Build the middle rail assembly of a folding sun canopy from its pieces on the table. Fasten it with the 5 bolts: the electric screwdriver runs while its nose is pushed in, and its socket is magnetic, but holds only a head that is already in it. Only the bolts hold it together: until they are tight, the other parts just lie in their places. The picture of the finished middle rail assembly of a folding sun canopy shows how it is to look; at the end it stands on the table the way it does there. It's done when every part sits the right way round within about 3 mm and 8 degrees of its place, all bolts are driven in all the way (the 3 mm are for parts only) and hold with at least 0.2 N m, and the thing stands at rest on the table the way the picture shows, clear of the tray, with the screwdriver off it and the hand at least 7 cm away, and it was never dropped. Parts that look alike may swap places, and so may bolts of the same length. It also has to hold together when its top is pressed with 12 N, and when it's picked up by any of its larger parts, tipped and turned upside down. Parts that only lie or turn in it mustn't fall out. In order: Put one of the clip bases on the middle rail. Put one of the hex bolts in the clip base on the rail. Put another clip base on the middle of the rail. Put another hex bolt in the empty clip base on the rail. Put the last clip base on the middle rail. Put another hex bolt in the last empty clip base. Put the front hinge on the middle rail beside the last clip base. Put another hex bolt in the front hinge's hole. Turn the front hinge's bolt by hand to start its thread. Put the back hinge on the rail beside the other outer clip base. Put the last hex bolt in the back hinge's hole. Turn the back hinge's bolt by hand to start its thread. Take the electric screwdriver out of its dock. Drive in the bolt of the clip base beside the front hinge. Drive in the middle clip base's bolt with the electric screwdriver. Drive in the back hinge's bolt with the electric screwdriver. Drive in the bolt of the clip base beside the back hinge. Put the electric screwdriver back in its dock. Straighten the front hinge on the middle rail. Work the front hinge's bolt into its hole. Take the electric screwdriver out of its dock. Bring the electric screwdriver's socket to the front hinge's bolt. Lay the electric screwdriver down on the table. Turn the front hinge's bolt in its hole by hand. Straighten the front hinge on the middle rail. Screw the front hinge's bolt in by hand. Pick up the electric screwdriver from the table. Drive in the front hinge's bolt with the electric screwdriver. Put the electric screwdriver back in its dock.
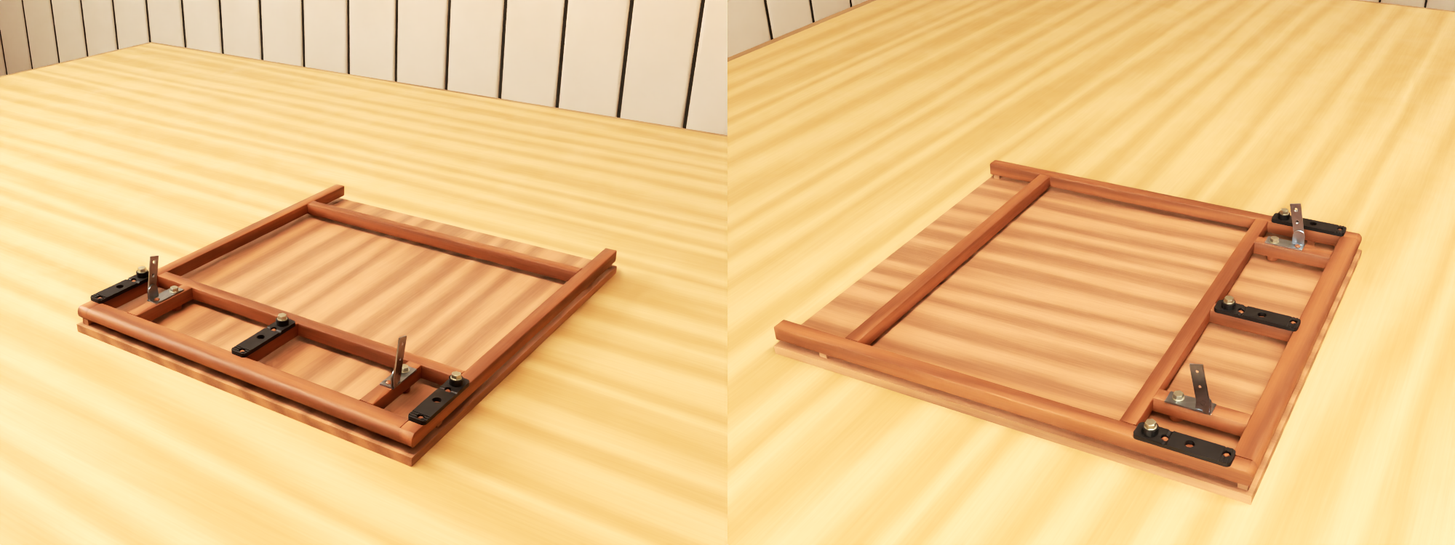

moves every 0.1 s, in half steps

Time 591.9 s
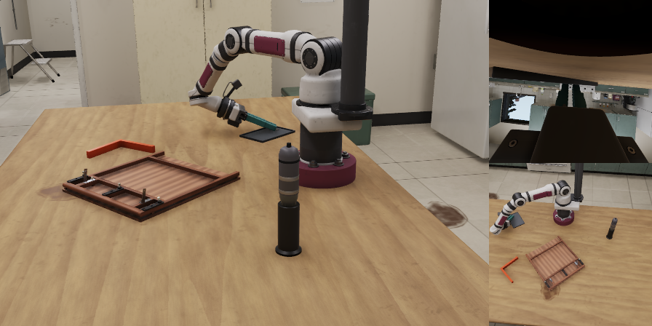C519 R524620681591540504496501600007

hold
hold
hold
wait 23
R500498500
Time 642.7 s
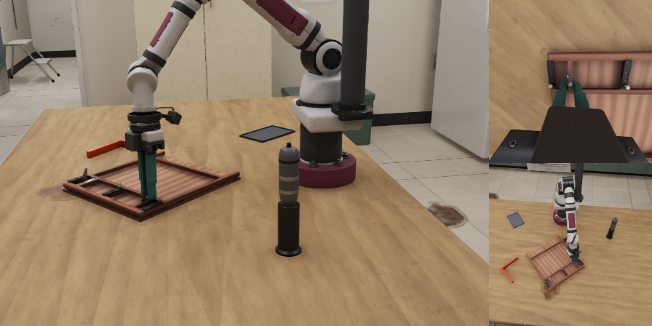C519 R449617536499600491431506573013

R500498500501460504500
R498498502501428506500
R498498502500414508500
R498500502500412508500
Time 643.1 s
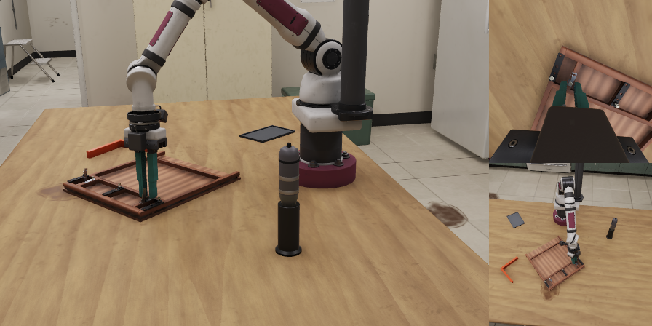C519 R448617536499600491405502531013

R498500500500412508500
R498500500502412509500
R496500499502412509500
R496500499501418506500
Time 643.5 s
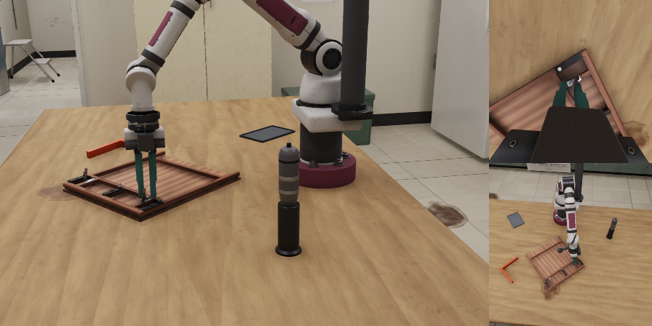C519 R448617536499600492405496469013

R498500500499450504500
R500502500500482502500
hold
R500500500
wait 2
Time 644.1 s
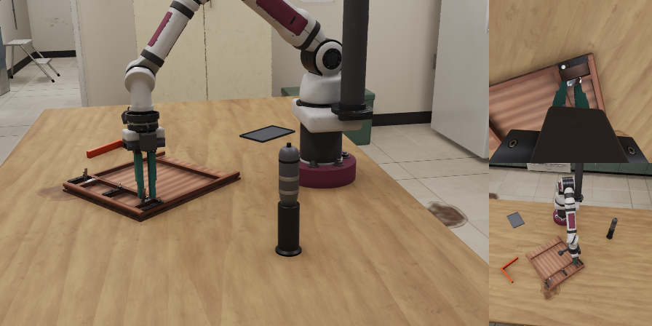C519 R447617536499600491411495455013

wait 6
R500500500500500500497
R500500500500500500496
R500500500500500500508
R500500500500500500497
